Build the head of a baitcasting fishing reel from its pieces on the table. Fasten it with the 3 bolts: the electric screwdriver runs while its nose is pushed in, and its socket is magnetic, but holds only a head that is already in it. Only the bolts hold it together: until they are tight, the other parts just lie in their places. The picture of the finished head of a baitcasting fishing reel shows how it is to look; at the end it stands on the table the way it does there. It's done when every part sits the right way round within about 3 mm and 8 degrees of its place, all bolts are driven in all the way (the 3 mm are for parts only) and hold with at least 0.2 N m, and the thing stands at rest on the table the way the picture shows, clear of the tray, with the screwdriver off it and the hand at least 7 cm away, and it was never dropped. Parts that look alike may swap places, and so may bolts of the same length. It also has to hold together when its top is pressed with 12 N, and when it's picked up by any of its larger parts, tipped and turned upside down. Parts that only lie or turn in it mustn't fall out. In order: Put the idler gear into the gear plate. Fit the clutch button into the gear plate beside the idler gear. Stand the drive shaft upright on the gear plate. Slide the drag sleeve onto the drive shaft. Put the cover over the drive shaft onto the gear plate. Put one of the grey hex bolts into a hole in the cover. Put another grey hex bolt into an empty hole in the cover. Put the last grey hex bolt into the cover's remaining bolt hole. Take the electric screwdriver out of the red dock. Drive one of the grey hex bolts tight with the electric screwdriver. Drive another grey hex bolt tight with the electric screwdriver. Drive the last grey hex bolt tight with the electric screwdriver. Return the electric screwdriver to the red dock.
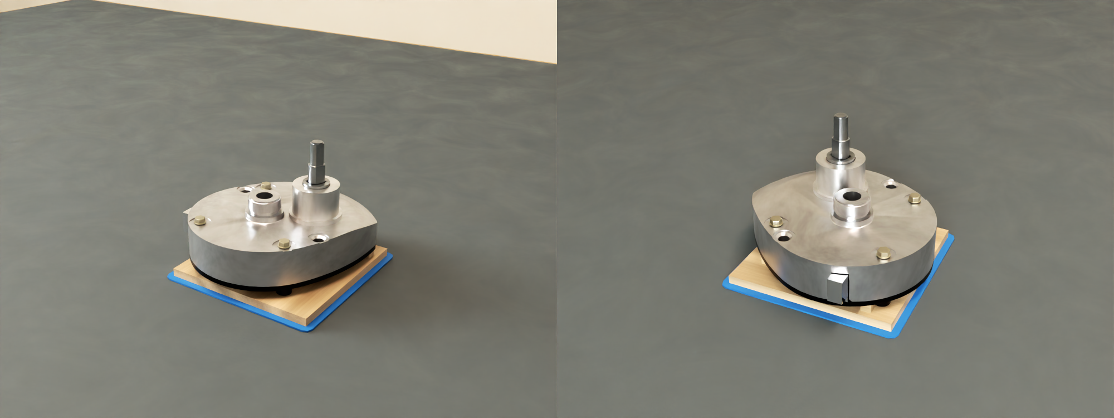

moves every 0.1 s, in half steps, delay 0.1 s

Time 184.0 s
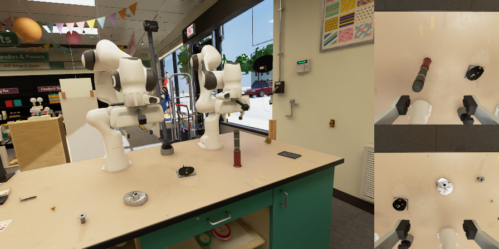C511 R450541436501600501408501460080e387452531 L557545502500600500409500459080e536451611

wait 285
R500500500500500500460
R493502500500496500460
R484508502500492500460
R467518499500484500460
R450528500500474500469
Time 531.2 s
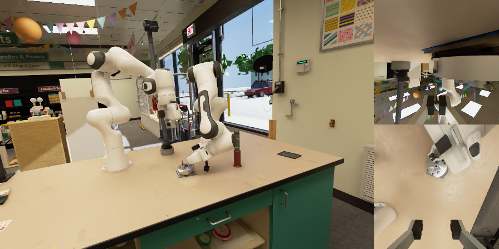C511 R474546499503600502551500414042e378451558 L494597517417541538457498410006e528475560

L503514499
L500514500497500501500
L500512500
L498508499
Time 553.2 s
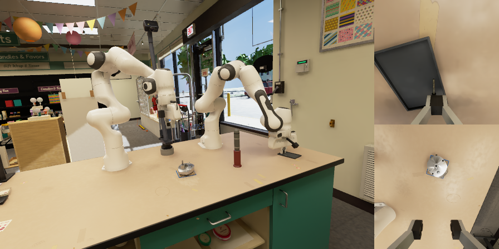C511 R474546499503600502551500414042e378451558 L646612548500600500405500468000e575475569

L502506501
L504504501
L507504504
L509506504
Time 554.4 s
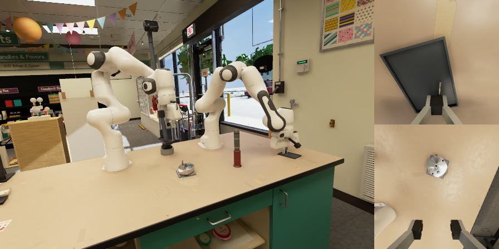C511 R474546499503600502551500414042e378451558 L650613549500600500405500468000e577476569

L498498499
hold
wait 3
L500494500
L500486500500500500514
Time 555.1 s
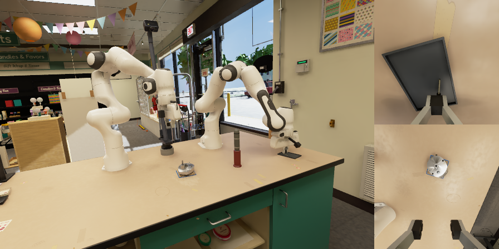C511 R474546499503600502551500414042e378451558 L650612549500600500405500468000e576476569

L501470498500500500511
L503456495e475478512
L506438492
L504432491
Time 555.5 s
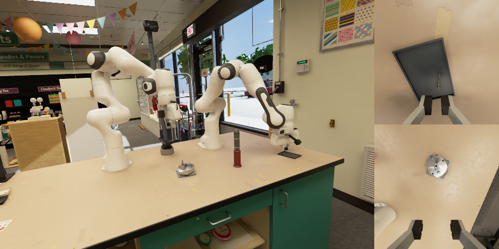C511 R474546499503600502551501414042e378451558 L650605548500600500405500468011e572471572

L504442491
L501462491
L501480496
hold
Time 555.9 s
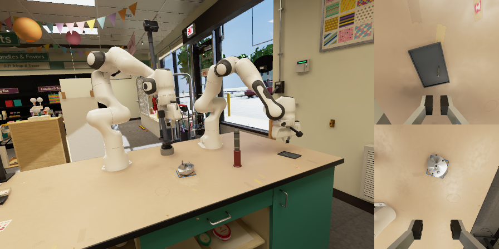C511 R474546499503600502551501414042e378451558 L651594547500600500405500468011e568466577

hold
hold
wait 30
L501508503494500498500
L498518506488502497500
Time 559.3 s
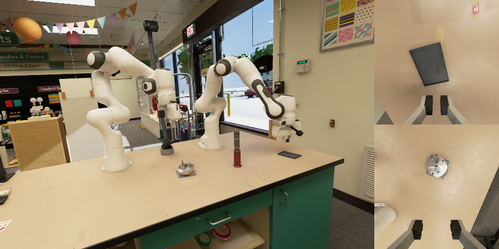C511 R474546499503600502551500414042e378451558 L651594547500600500405500468011e568466576

L491536513477504494500
L487550516468504491500
L491556518471502490500
L494552508480502494500
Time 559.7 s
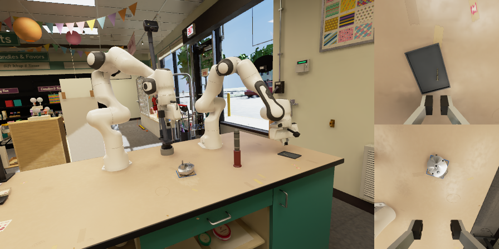C511 R474546499503600502551500414042e378451558 L649602549505598482404500471011e576468580

L498542499489502498500
L499528494
L499514494
hold
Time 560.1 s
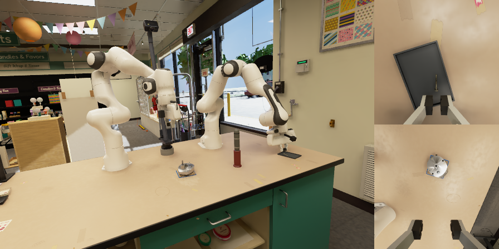C511 R474546499503600502551500414042e378451558 L649610549507597475404500472011e582472579

L499502502
hold
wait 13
L501506498
L502512497
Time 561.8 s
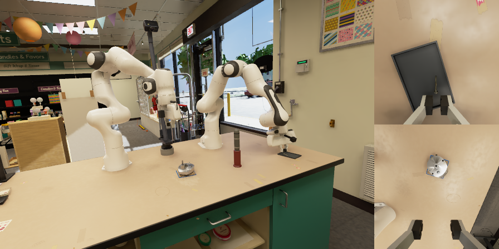C511 R474546499503600502551500414042e378451558 L648610549507597475404500472011e582472579

L502514497
L504508498
L504506498
L501506498
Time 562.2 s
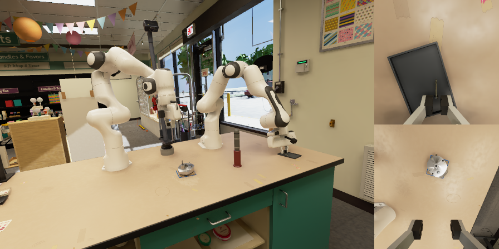C511 R474546499503600502551500414042e378451558 L649613548507597475404499472011e583474578

hold
L500504500
L500504500
L498504499
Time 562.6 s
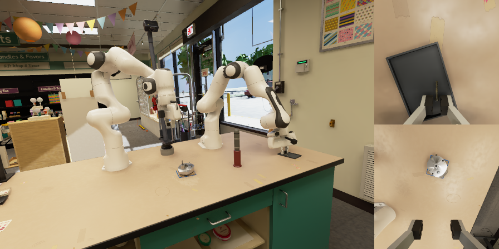C511 R474546499503600502551500414042e378451558 L649613548507597475404500472011e584475577

hold
L500502500
L500502500500500500489
hold
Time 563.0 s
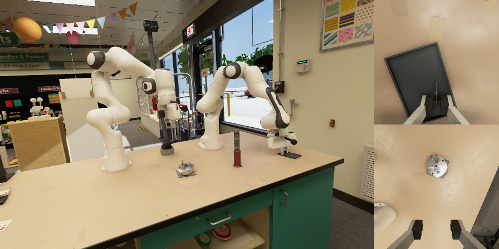C511 R474546499503600502551500414042e378451558 L649614548507597475404500472011e584475577

hold
hold
L500500500
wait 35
R499500497 L500498500
R497500486 L500488500
